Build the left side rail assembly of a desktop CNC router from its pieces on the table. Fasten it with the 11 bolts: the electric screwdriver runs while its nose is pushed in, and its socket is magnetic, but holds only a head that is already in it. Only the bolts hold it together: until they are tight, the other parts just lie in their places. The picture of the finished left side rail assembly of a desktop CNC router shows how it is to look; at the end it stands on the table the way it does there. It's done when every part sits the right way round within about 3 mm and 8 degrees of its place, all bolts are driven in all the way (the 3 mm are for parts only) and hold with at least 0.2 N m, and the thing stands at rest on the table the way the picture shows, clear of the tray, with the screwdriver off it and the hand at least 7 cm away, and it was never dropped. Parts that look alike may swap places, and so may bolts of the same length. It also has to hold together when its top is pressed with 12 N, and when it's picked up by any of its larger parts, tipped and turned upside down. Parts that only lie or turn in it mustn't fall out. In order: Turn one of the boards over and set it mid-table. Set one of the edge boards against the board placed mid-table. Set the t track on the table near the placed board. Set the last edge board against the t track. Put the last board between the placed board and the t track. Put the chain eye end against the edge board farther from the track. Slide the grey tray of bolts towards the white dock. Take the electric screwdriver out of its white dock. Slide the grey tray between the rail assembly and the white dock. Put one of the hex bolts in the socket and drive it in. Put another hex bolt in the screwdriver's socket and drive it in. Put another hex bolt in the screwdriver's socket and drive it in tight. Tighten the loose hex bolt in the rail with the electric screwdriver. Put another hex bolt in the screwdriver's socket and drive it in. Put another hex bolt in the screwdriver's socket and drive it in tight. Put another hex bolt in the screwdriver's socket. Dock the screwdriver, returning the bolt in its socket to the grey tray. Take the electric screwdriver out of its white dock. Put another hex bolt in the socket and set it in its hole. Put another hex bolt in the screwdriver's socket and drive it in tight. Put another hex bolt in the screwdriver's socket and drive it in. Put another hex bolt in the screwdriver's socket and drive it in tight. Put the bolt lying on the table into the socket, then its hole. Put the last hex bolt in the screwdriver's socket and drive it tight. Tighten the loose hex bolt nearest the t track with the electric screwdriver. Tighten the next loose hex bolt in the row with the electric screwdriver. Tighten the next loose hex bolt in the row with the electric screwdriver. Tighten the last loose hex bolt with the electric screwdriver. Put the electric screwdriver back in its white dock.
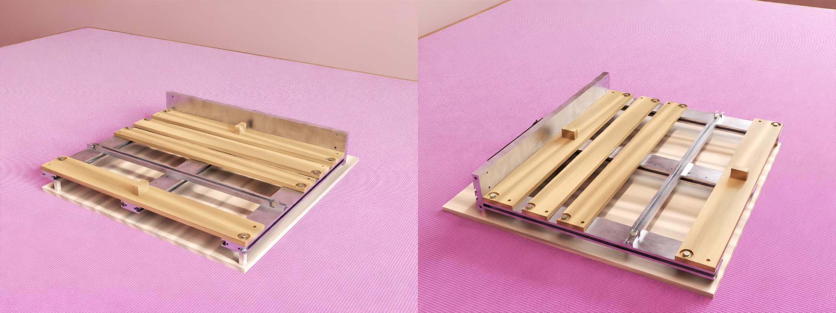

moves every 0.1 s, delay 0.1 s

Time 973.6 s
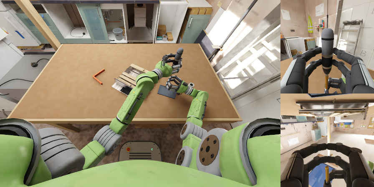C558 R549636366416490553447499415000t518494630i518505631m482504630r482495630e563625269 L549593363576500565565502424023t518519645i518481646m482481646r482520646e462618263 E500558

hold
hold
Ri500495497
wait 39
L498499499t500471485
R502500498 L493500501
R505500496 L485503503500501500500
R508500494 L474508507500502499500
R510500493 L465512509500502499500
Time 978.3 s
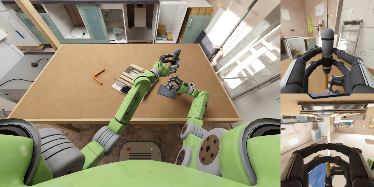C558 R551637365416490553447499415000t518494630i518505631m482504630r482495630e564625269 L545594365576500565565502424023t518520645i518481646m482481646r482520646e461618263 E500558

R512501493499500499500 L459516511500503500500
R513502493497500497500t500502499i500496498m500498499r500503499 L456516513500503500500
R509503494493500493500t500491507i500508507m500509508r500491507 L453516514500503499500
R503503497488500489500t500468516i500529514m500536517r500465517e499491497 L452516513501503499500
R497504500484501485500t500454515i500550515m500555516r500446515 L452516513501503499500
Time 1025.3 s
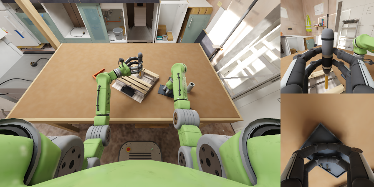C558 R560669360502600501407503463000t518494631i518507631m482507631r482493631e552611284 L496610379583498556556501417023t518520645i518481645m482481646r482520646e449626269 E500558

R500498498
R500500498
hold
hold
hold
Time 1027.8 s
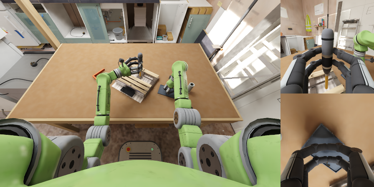C558 R560665360503600500407503463000t518494629i518505629m482507630r482493630e552608284 L496611379583498556556501417023t518520645i518481645m482481646r482520646e449626269 E500558

hold
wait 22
R500497499501499500500
R499493499502498502500
R499488499504497507500
R499483500508495512500
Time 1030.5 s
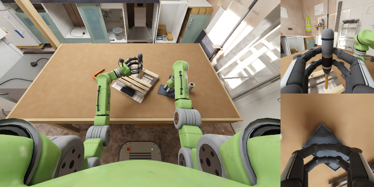C558 R560663360500600502408501461000t518494629i518505629m482507630r482493630e552608283 L496611379583499556556501417023t518520645i518481645m482481646r482520646e449626269 E500558

R498480501511492517500 L504497497
R497480501514490521500 L509495496500499500500
R497480501517490522500 L517490494
R496481502518491522500 L527484491500498500500
R495481502519491522500 L535479488500497500500
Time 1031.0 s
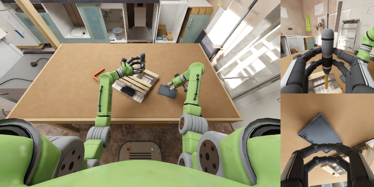C558 R557652362465591524418483445000t518494629i518505629m482507630r482493630e557609276 L502608378582499557557501418023t518520645i518481645m482481646r482520646e450626267 E500558

R495483501520491522500 L540479487500497500500
R495483502521491521500 L541477487501498500500
R496482503521492521500 L540476487501498500500
R496482504522494520500 L541476487500497500500
R495483503522495520500 L543477488500497499500
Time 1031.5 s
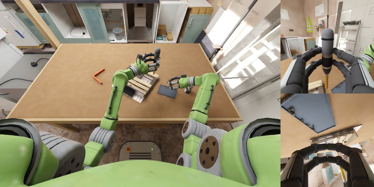C558 R553642364430556544437479425000t518494629i518505629m482507630r482494630e561614270 L523597372579499561561501421023t518520645i518481645m482481646r482520646e455623265 E500558

R494483502523496520500 L543476488500497499500
R495483502524497520500e503508498 L541476487500497500500
R494484502523498518500 L534480487501498500500
R494486501521499517500 L526486488501498500500
R494490501516500514500 L516494491
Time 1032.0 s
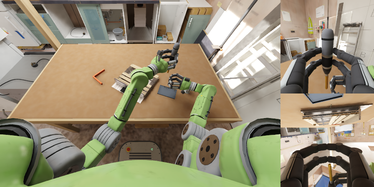C558 R550632366416508553446494416000t518494629i518505629m482507630r482494630e563620268 L545587366576499565565501424023t518520645i518481645m482481646r482520646e461618265 E500558

R496493501511500509500 L507497494
R497496500506500505500 L502500497
hold
L499499499
hold
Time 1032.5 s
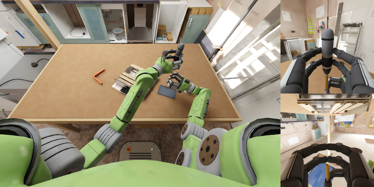C558 R550629366416490553447499415000t518494629i518505629m482507630r482494630e563623269 L548587364576499566566501424023t518520645i518481645m482481646r482520646e463617265 E500558

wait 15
Lt500471486
hold
Lm500543472
hold
hold
hold
hold
hold
L499500499
L500503499
L500505499
L499506498
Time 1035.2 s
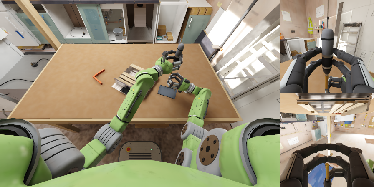C558 R550629366416490553447499415000t518494629i518505629m482507630r482494630e563623269 L549588364576499566566501424023t518520645i518481645m482481646r482520646e463617265 E500558

L499506497
L499505497
L499504498
L499505499
L499506499
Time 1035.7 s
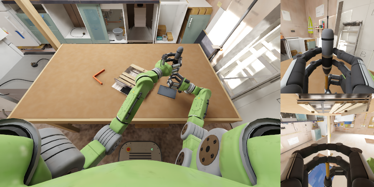C558 R550629366416490553447499415000t518494629i518505629m482507630r482494630e563623269 L549592364576499566566501424023t518520645i518481645m482481646r482520646e462618264 E500558

R499498499 L499506499
L499506499m500543473
L499504499
L499504499
hold
hold
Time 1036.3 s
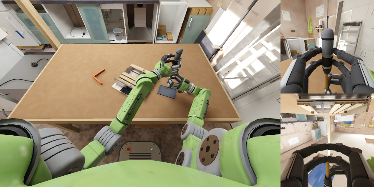C558 R550629366416490553447499415000t518494629i518505629m482507630r482493630e563623269 L549593364576498565566501424023t518520645i518481645m482481645r482520646e462619263 E500558

L498503498
hold
L499502498
L500503498
hold
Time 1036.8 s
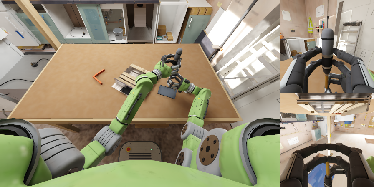C558 R550629366416490553447499415000t518494629i518505629m482507630r482493630e563623269 L548593363576498565566501424023t518520645i518481645m482481645r482520646e462619263 E500558

L500503499
L500503500
L499502500
L498502499
L498500498t500471485
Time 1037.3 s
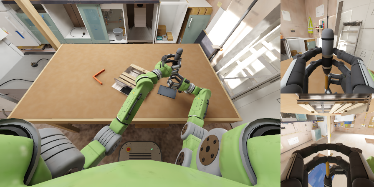C558 R550629366416490553447499415000t518494629i518505629m482507630r482493630e563623269 L549593364576498565566501424023t518520645i518481645m482481645r482520646e462619263 E500558

L499498498
L499498499
hold
L499499499
hold
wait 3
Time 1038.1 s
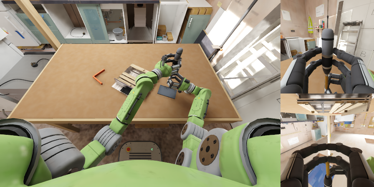C558 R550629366416490553447499415000t518494629i518505629m482507630r482493630e563623269 L549593363576499566566501424023t518520645i518481645m482481645r482520646e462619264 E500558

Rt500505497i500492495m500492495r500508495
Rt500504498i500493496m500493496r500507496
R499500499t500503498i500494497m500494497r500506497
R499501499i500495497m500495497r500505497
R499504499t500502499i500496498m500496498r500504498
R500507498
R500511498i500496498
R499515499m500497498r500503498
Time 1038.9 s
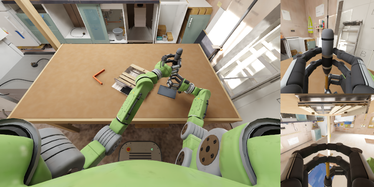C558 R550631366416490553447499415000t518494630i518506630m482506630r482494630e563623269 L549593363576499565566501424023t518520645i518481645m482481645r482520646e462619263 E500558

R499513499i500496498m500497498r500503498
R499506499
hold
hold
Rm500498499r500502499
hold
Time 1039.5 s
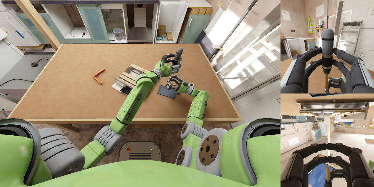C558 R550636366416490553447499415000t518494630i518506630m482506630r482494630e564624270 L549593363576499566566501424023t518520645i518481645m482481645r482520646e462619263 E500558

hold
hold
hold
hold
hold
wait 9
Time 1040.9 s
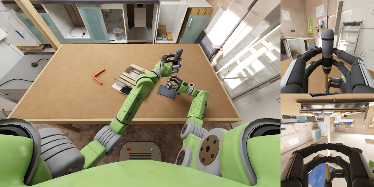C558 R550636366416490553447499415000t518494630i518506630m482506630r482494630e564624270 L549593363576499566566501424023t518520645i518481645m482481645r482520646e462619263 E500558

hold
hold
hold
hold
hold
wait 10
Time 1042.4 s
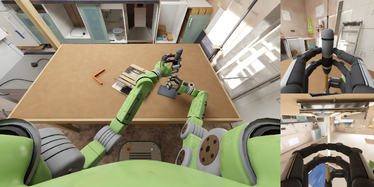C558 R550636366416490553447499415000t518494630i518506630m482506630r482494630e564624270 L549593363576499566566501424023t518520645i518481645m482481645r482520646e462619263 E500558

hold
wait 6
R500499498 L496500498
R504499496 L492503497
R508499493501500499500 L484510496
R511498491500499497500 L473519494500501500500
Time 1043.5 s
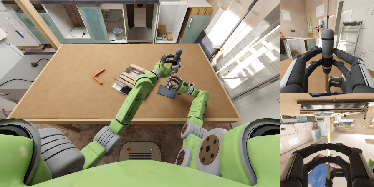C558 R551636366416490553447499415000t518494630i518506630m482506630r482494630e564624270 L547594363576499566566501424023t518520645i518481645m482481645r482520646e461619263 E500558

R512492492499498494500t500501499i500498499m500499499r500501499 L465526493
R510482495497497488500t500494501i500506500m500506500r500493500 L460529493500501499500
R506475499496496481500t500485501i500515501m500515501r500484501 L458530493500501499500
R501473504495494476500t500483502i500518501m500518502r500481502 L458528494
R497478508494493474500t500487501m500514501r500486501 L460526495501501500500
